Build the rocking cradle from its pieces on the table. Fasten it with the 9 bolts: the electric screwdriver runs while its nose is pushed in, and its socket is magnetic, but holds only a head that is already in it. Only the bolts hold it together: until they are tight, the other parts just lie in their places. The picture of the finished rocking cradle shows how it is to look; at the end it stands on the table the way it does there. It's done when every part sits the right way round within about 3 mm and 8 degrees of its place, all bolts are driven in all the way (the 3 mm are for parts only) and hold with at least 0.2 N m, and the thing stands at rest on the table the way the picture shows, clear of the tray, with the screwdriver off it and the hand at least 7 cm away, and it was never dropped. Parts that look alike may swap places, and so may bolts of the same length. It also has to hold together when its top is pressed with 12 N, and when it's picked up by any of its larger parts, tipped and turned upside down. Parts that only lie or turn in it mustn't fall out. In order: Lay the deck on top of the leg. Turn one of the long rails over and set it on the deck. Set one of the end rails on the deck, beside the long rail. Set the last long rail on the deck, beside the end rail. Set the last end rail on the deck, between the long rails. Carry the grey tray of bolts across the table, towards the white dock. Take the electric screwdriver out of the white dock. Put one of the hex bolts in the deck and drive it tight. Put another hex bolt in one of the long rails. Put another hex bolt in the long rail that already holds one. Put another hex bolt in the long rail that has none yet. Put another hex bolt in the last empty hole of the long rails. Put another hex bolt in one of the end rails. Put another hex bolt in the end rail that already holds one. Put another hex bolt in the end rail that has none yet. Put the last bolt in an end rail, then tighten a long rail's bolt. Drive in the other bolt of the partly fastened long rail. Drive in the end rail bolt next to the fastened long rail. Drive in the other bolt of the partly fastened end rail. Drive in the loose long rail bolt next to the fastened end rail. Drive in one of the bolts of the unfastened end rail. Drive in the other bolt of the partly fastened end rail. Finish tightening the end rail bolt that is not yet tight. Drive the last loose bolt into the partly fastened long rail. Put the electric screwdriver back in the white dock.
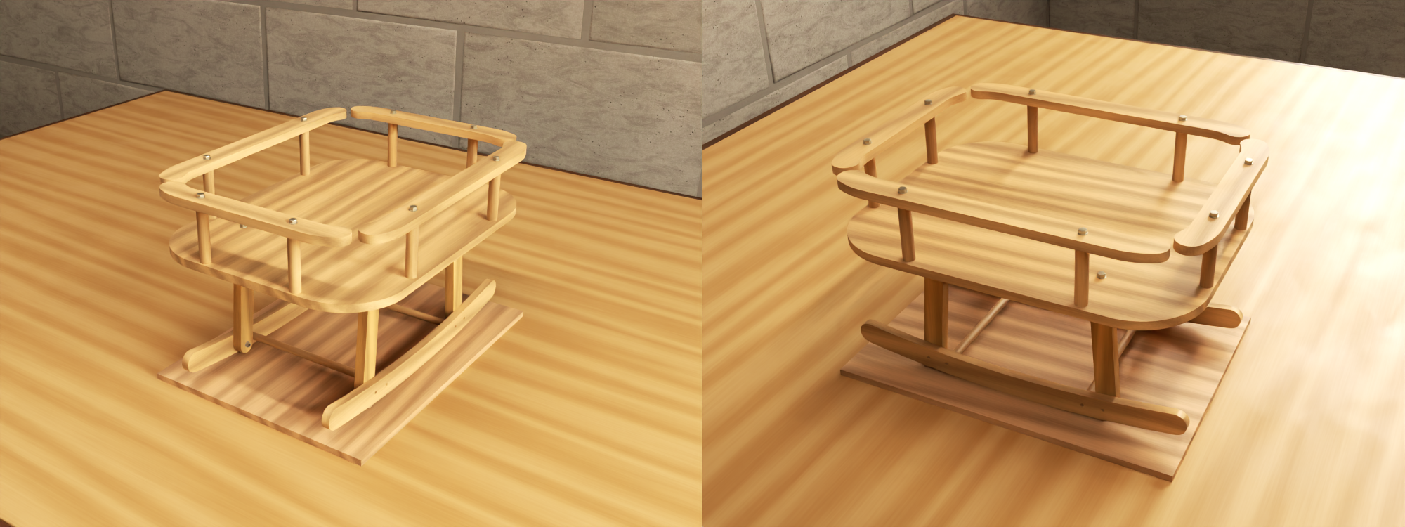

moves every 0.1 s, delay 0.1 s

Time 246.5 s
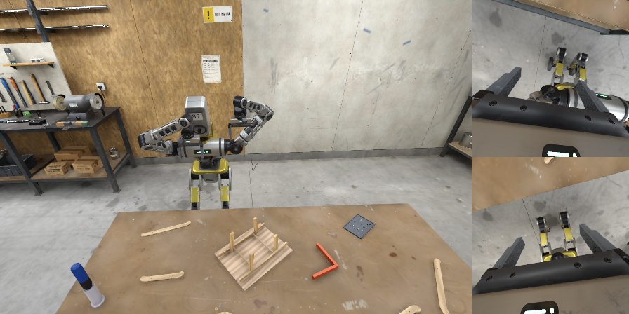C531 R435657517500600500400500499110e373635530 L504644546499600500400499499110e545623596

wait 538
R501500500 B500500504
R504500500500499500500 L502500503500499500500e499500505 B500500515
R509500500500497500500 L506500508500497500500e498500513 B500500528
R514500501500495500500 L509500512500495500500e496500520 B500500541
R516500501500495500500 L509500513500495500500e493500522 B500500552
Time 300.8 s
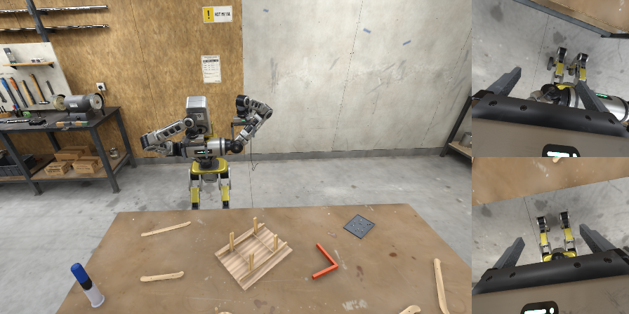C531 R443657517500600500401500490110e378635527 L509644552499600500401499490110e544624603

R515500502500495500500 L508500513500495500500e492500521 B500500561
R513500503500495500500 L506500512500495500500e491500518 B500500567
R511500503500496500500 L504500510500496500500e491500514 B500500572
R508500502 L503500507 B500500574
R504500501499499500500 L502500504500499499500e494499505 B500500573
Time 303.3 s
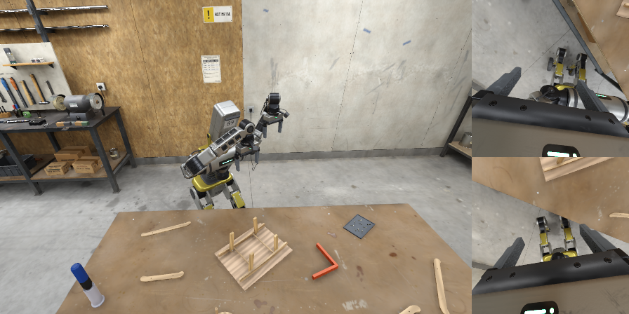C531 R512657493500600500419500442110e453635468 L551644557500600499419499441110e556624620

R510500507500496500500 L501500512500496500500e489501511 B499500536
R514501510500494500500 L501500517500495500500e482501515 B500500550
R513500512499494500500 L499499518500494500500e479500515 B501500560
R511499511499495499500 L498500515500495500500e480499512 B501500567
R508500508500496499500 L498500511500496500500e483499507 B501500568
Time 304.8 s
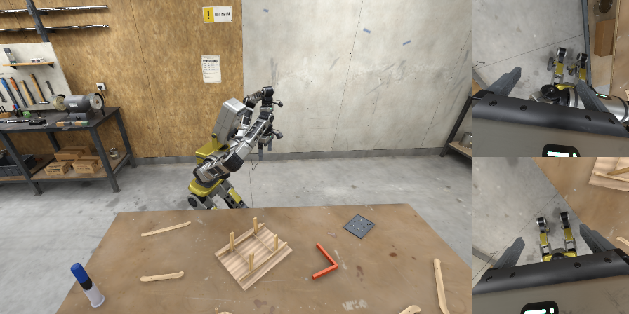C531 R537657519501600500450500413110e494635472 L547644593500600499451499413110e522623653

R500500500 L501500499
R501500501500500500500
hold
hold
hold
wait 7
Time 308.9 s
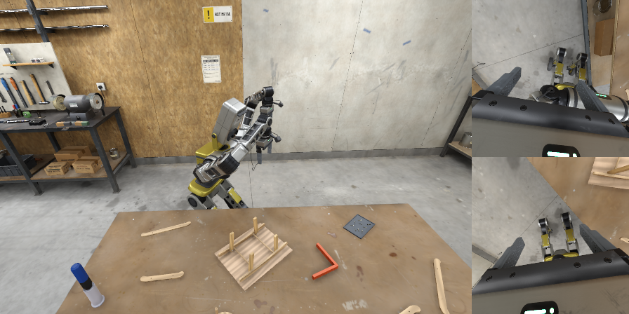C531 R536660513504600503446505416110e488635465 L547644593500600499450499413110e525624653

R492515456504508494487
R491514454503509495500
R492513454502509495493e467518475
R492512454500509496500
R491511453500509496494
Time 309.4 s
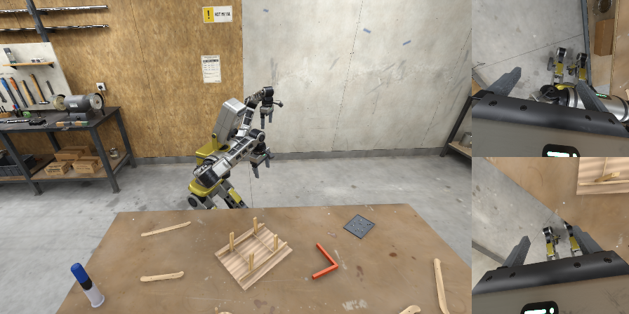C531 R531667490516598508435517426085e467642449 L547644593500600499450499413110e525623653

R490513452499509496500
R489514452499509497494
R488514453498509498500e471517491
R487515454498509498494
R486515454497509497500
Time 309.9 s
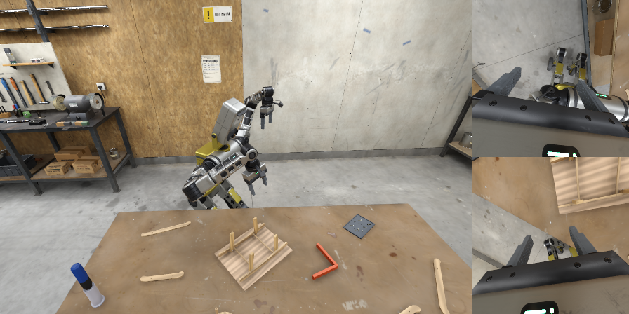C531 R525675463523597503424520438073e450653441 L547644593500600499450499413110e525624653

R486516453497509498493
R485515453497509498500
R485513453497509498494
R484512453496509499500
R484513453496509499494e482510501
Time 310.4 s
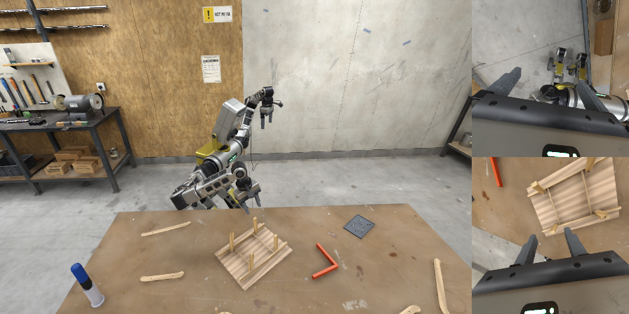C531 R516683438528596494415521451054e437664439 L547644593500600499450499413110e525624652

R484514453496509499500
R483513453495509499493
R483514452495509499500
R484513452495509499493
R485512453495509500500
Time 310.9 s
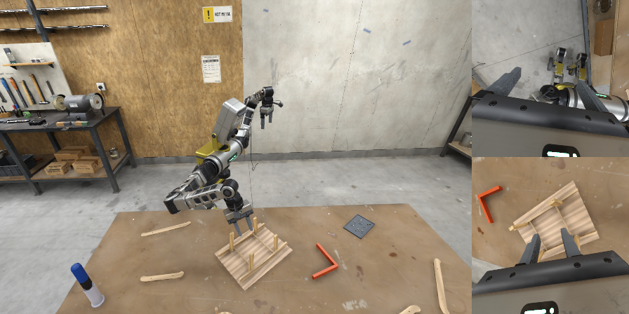C531 R506690411527595482408519465041e429669440 L547644593500600499450499413110e525623653

R485512453495509500500
R485514452495509501500
R484514452494509501500
R483514453494509501500
R482513453494509502503e506497499
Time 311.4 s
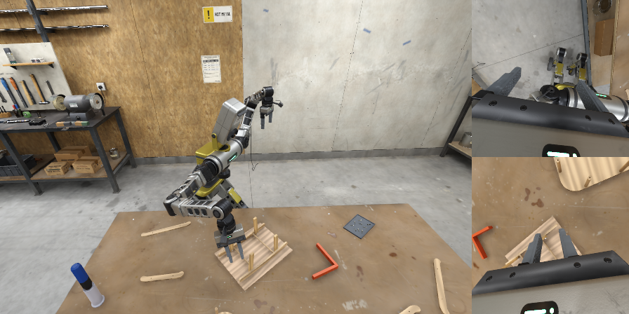C531 R496698385522593469403516479034e428672440 L547644593500600499450499413110e525624653

R482512454493508503500
R481510455492508504495
R479512459492508505500
R479514465493507506500
R482517474495505506500
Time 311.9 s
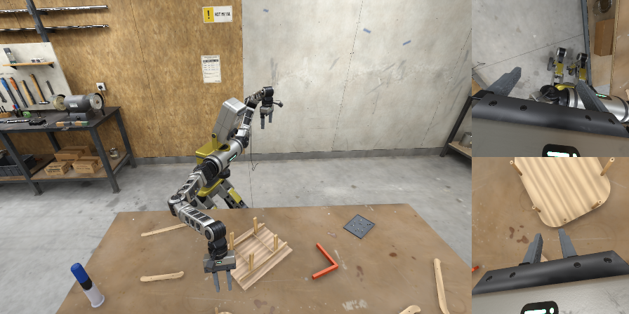C531 R484705361509589455400507494032e433671439 L547644593500600499450499413110e525623653

R487520483496503504500
R494519491497502502500
R498517497499501501500
R500513500
R499508501
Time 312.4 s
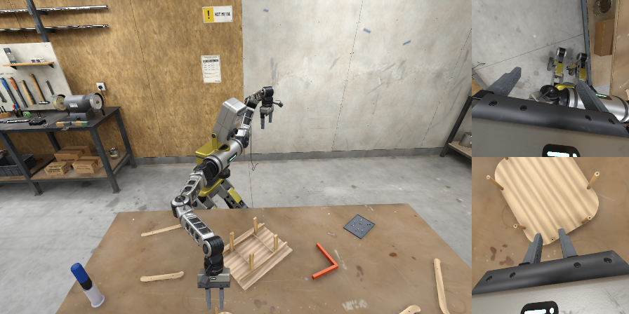C531 R478715352500587450400500499032e436673438 L547644593500600499450499413110e525623653

R500504501
hold
hold
hold
hold
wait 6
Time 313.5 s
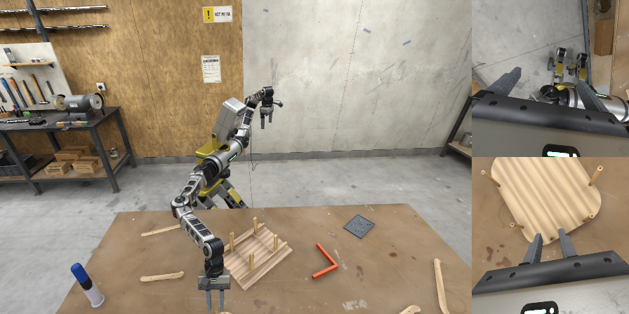C531 R478717353500587450400500499032e435674438 L547644593500600499450499413110e525623653

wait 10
R500501500
R500505500
R500510501
R500516501
R500519500
R501519500
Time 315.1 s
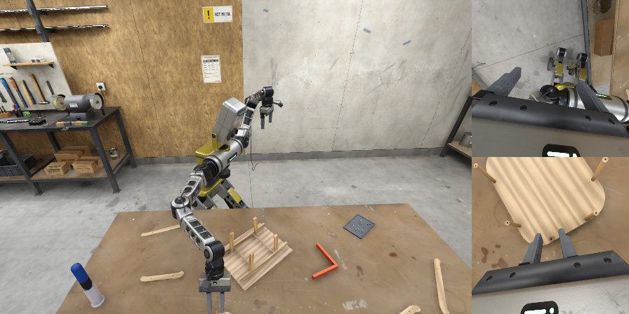C531 R478723353500587450400500499032e435675438 L547644593500600499450499413110e525623653

R501516500
R501511500
R500506500
hold
hold
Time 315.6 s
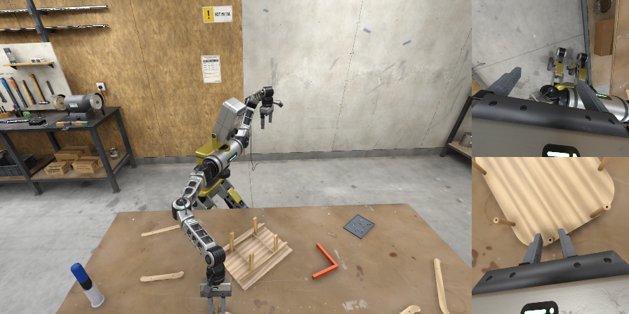C531 R478729353500587450400500499032e435677438 L547644593500600499450499413110e525623653

R500500500500500500468
hold
hold
hold
R500500500
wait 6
R499500502
R497500505
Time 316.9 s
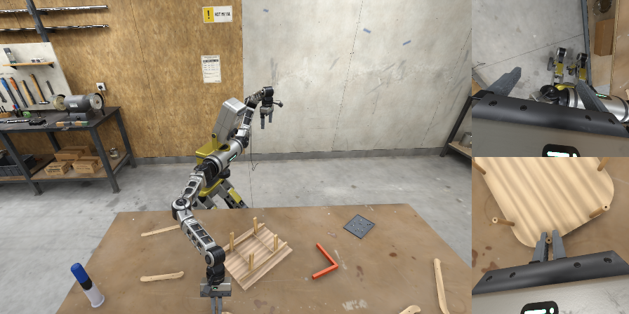C531 R478729353500587450400500499010e435677438 L547644593500600499450499413110e525623653

R494500510
R491501515
R488502520
R486502524
R486502525
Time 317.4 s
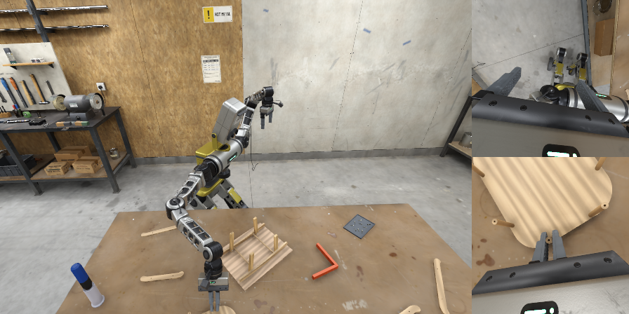C531 R475729359501586449400500499010e426678440 L547644593500600499450499413110e525623653

R487502525
R488501525
R488501525
R489501523e480508511
R489501521
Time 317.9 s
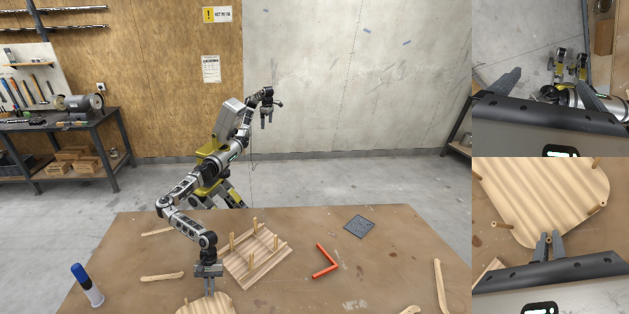C531 R469729372500586450400500499009e413680446 L547644593500600499450499413110e525623653

R491501516
R494501511
R497501506
R499501503501500500522
hold
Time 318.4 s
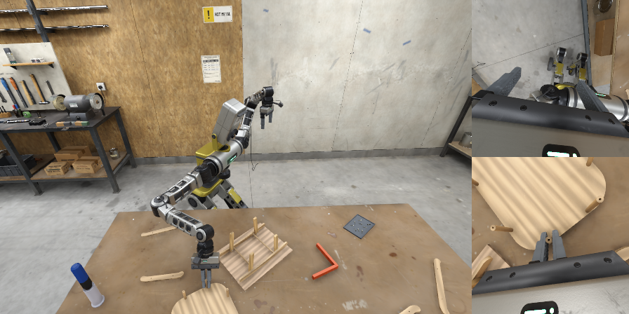C531 R465729380501586450400500499009e407682450 L547644593500600499450499413110e525624652

R500500500500500500500
hold
hold
R501500499
hold
hold
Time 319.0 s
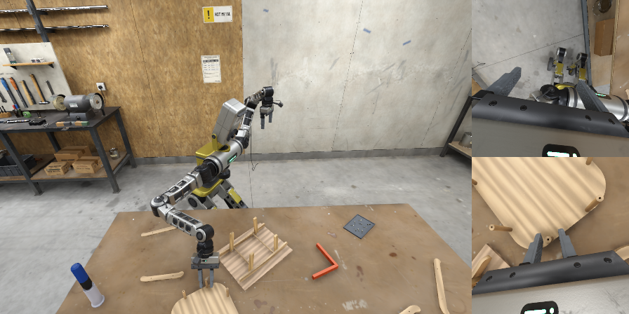C531 R465730380500587450400500499032e407682450 L547644593500600499450499413110e525624652

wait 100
R500499500
R500495500
R501490501
R500484501
R500479501
R499478500
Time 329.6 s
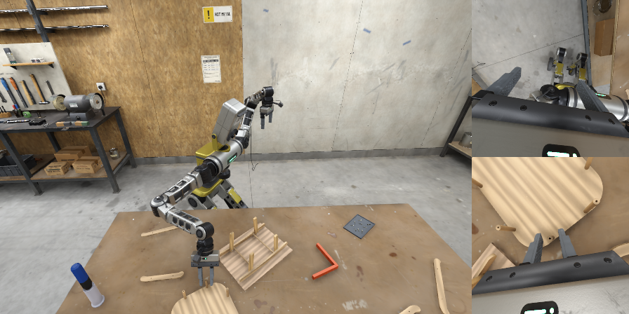C531 R465725380501587450400500499032e407682450 L547644593500600499450499413110e525624652

R499481500
R500486500
R501491501
hold
R500499500
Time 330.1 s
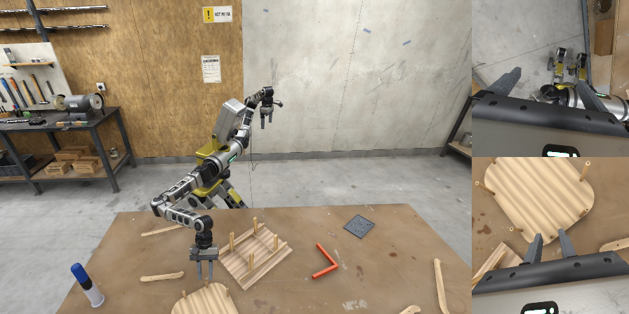C531 R465716380501587450400500499032e407681449 L547644593500600499450499413110e525624652

hold
hold
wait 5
R500498500 L500498500e496496499
R500493500e500493500 L500493500
R500487500e500486500 L500487500e499486500
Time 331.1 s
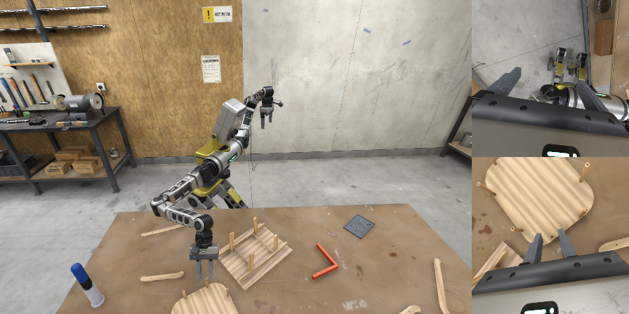C531 R465715380500587450400500499032e407681449 L547643593500600499450499413110e524623652

R500481500e500480500 L500481500e501481500
R500477500e500476500 L500476500e501476500
R500472500e500472500 L500473500e500472501
R500469500e500468500 L500470500e500468501
R500467500e500466500 L500467500e501464502
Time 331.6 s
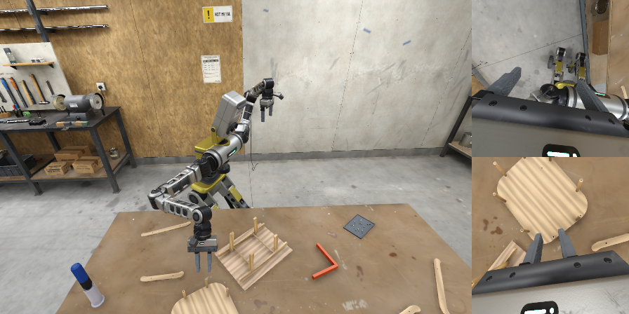C531 R465702380501587450400500499032e407670449 L547630593500600499450499413110e524612652

R500467500e500466500 L500466500e503460504
R500467500e500466500 L500466501e507459507
R500468500e500468500 L500467501e512458509
R500471500e499471500 L499469501e516459511
R500475500e499475499 L499473501e520461513
